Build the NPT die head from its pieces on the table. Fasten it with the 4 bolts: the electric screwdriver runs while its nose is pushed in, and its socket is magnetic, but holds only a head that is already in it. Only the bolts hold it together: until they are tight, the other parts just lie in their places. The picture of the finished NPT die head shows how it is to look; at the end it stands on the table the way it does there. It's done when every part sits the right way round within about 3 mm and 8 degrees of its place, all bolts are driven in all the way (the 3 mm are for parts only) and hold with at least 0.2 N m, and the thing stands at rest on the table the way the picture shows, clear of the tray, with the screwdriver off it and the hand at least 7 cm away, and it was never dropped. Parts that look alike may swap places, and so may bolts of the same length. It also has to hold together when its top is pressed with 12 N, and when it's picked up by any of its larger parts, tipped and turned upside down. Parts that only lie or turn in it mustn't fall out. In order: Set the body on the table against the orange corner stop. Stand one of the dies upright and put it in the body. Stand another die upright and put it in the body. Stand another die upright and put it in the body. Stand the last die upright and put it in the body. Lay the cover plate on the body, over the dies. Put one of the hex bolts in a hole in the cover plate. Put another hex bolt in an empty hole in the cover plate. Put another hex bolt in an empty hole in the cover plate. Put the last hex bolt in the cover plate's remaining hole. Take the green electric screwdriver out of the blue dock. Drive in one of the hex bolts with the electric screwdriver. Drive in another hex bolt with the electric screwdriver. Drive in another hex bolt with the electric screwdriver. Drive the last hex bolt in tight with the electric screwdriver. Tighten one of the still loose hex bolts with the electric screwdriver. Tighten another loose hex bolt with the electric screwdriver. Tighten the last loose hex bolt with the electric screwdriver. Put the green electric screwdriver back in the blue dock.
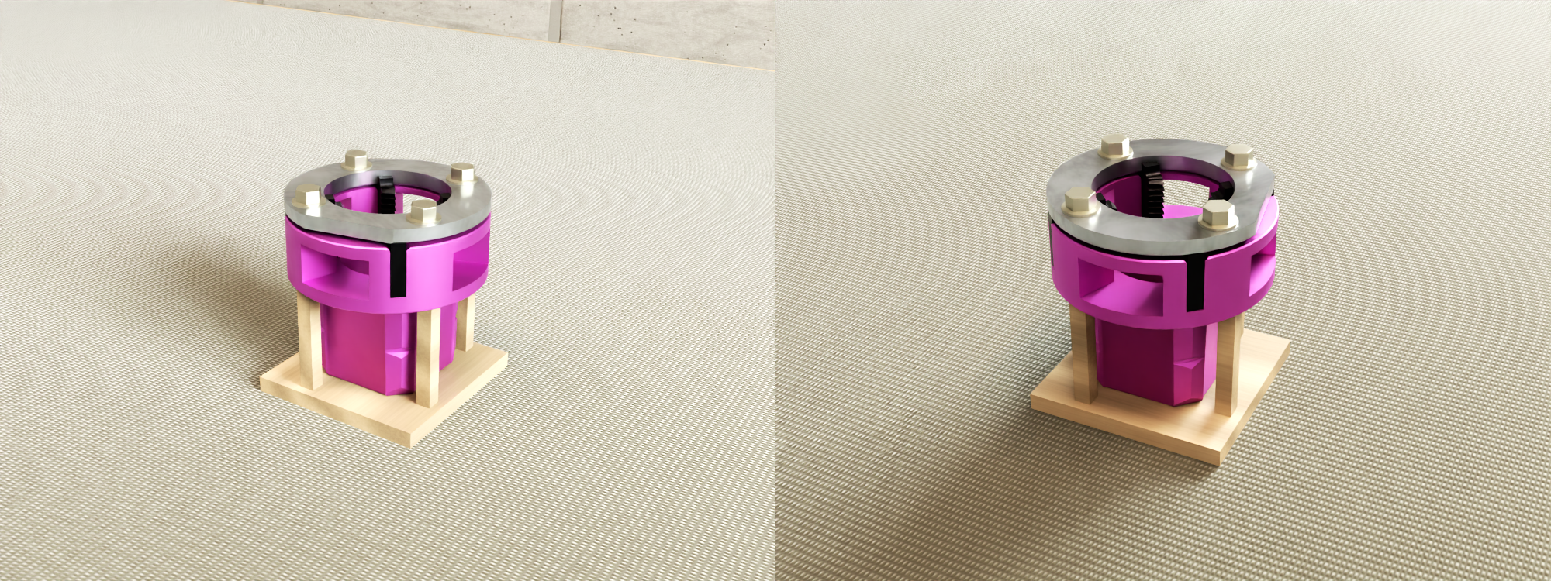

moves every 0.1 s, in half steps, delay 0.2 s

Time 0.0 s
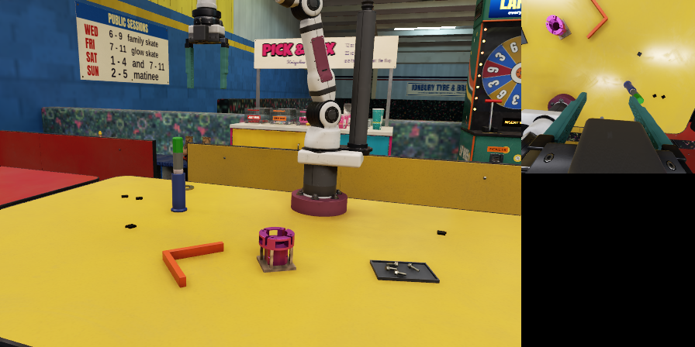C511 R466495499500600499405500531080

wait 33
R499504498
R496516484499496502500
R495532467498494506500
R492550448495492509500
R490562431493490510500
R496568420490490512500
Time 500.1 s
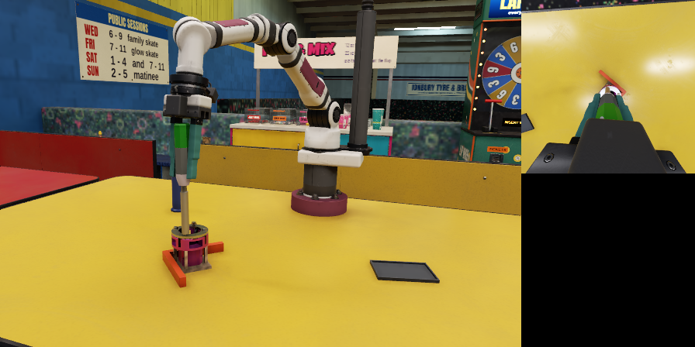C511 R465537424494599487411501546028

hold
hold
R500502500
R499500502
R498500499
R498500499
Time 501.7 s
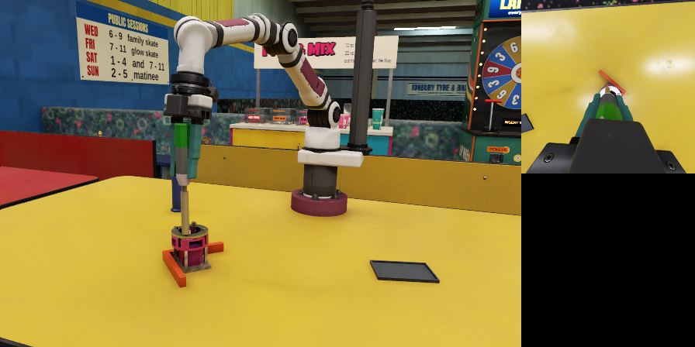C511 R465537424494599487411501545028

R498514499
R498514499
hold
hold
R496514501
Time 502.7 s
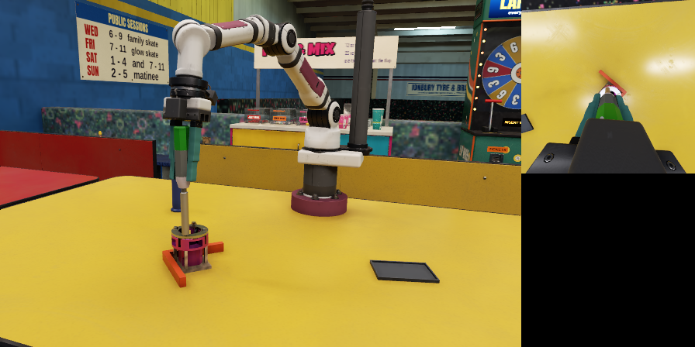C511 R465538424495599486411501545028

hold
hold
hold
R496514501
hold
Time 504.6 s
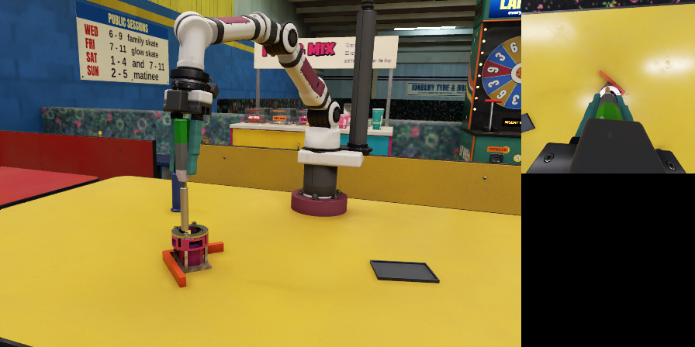C511 R466534424493599487411500546028

R507492535
R507492533
R507494527
R504496516
hold
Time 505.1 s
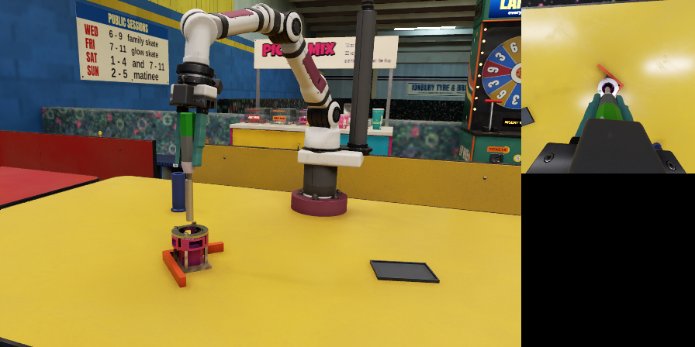C511 R467532431493599486411500545028

hold
hold
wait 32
R501498504
R501502519
R500508529
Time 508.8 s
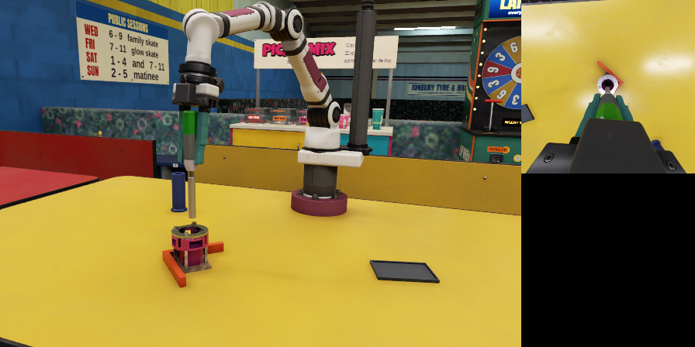C511 R467531433493599487411500546028

R500514523
R500516515
R500514506
R501508502
R502506501
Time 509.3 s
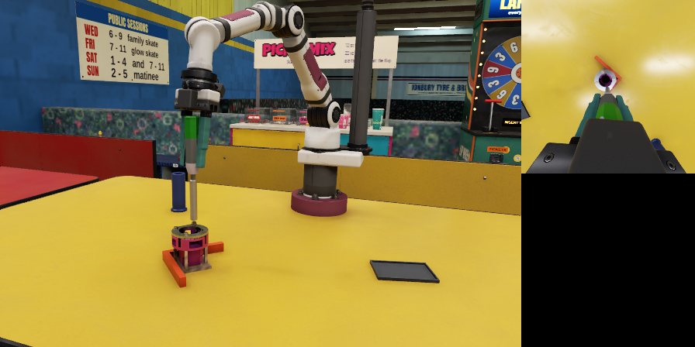C511 R467535438493599487411500545028

R502506501
R499508502
R499510502
R498510499
hold
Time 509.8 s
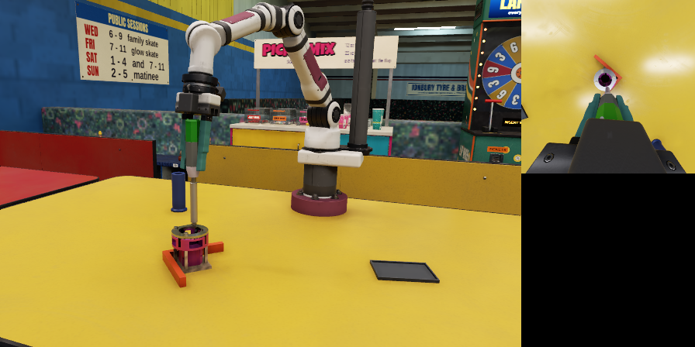C511 R467536438493599486411500546028

R501504498
hold
R502504499
hold
R502504501
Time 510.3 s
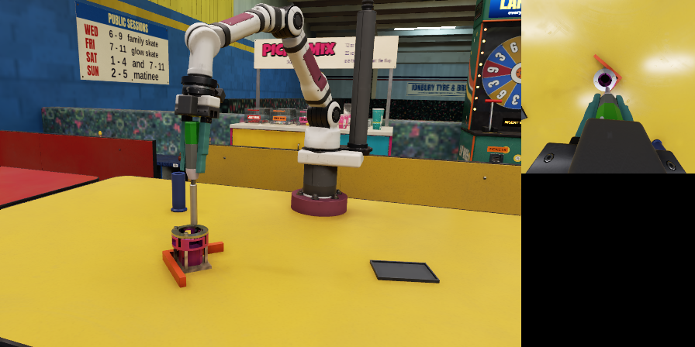C511 R467537438493599487411500546028

R501504502
hold
R499504502
R500504500
hold
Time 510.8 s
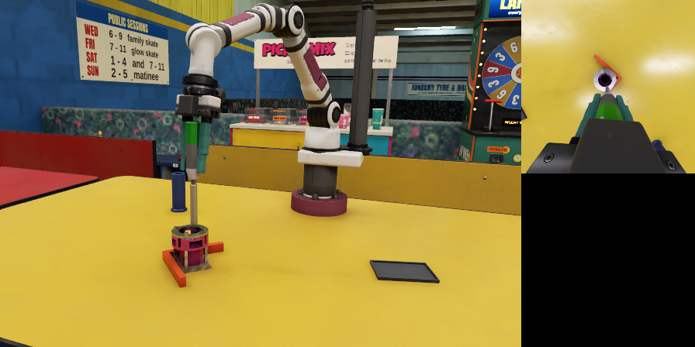C511 R467537438493599487411500546028

R500502500
R500500500
R500500500
hold
hold
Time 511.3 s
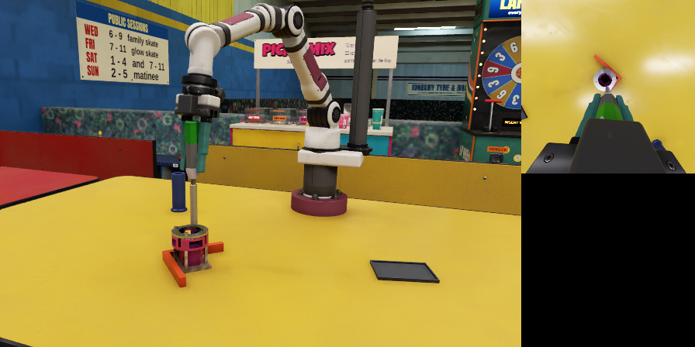C511 R467536438493599487411500546028

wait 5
R500504500
R498508501
R498512501
R498514501
R498514499
R498514499
hold
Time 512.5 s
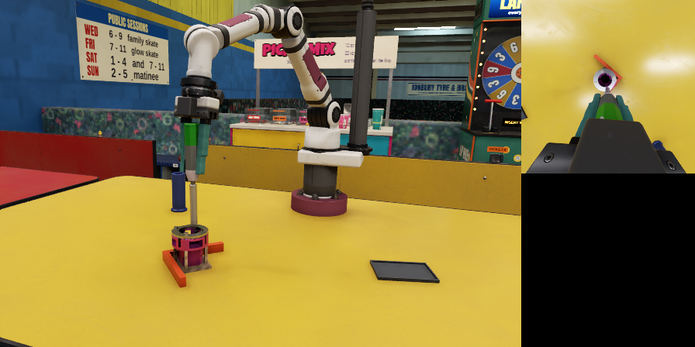C511 R467538438494599487411501545028

R499514502
hold
R498516499
hold
hold
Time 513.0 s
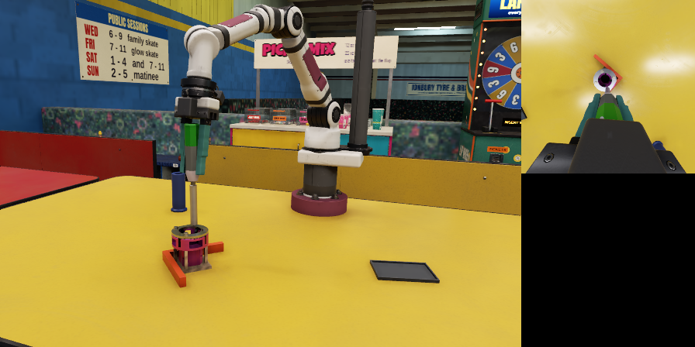C511 R467538438494599486411500545028

hold
hold
hold
hold
hold
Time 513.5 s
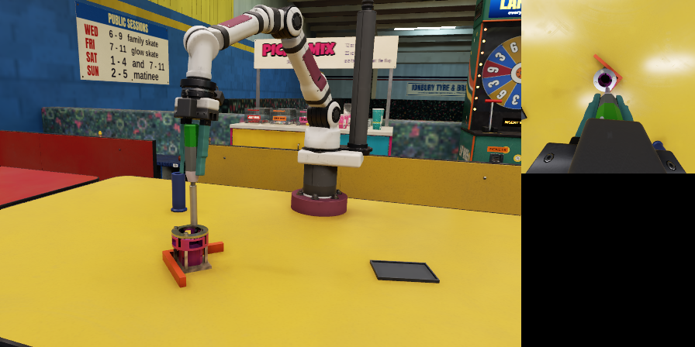C511 R467538438494599487411500545028

hold
hold
hold
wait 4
R499510502
R501502502
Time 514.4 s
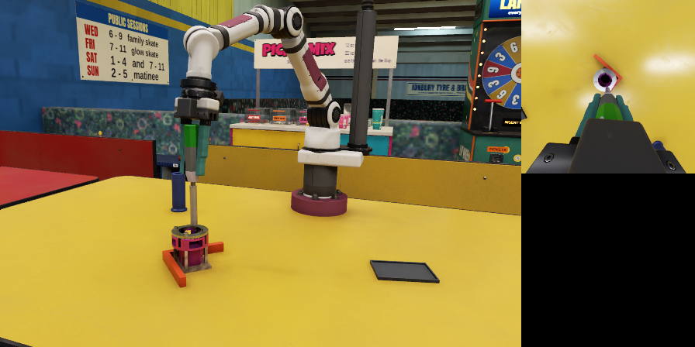C511 R467538438494599487411501545028

R504494501
R502488501
R502482501
R499472502
R500480500
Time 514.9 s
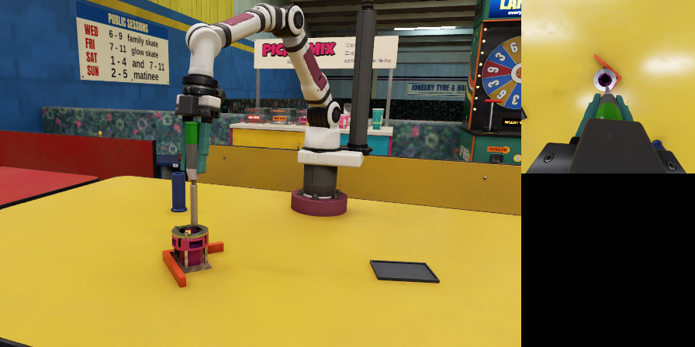C511 R467536438493599487411500546028

R500492500
hold
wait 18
R500498500
R499482502
R496462507
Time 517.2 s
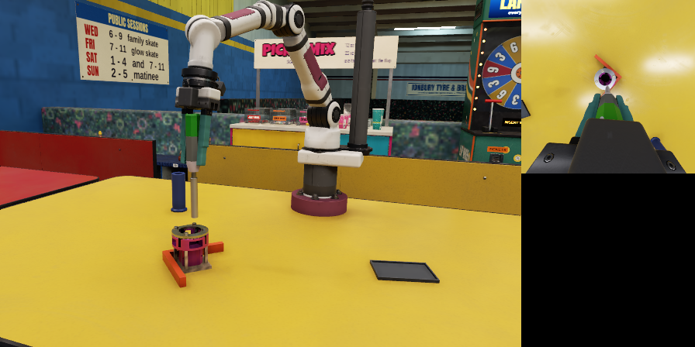C511 R467533439493599487411500546028

R484458529
R470464554
R460476574
R456486589
R454492597
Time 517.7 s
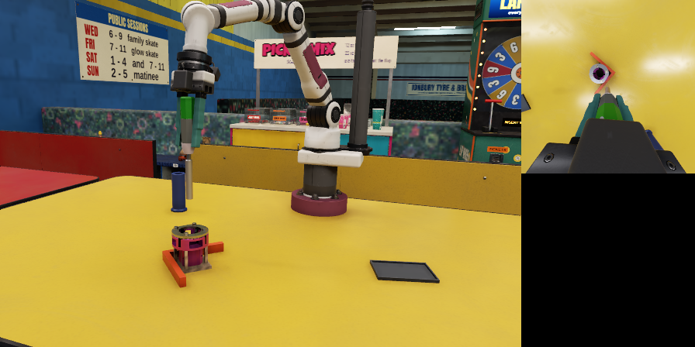C511 R463524447493599486411500545028

R455494600
R459494603
R462496606
R466496605
R471496604
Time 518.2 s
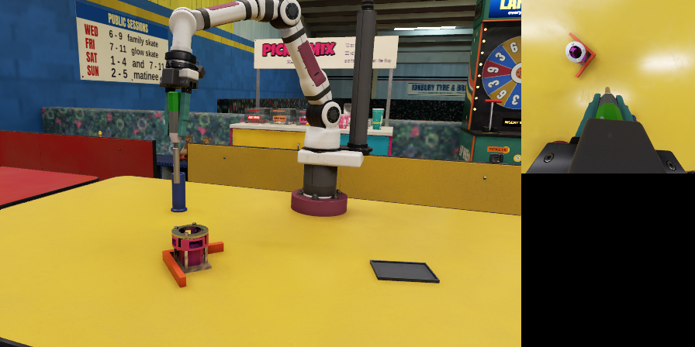C511 R451522474493599486411500545028

R475496605
R476498606
R481498605
R486496602
R492498595
